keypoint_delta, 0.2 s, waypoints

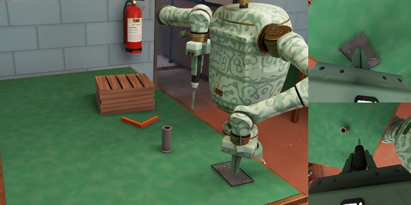R 176 399 1337, 0 100 0, 58 0 81, 31. L 310 700 1101, -1 100 3, -90 -2 43, 2. Base. Camera 741, 1 37 93, 100 -2 0

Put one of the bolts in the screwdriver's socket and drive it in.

R500499500518500525482500475 L495486503485495526494500526
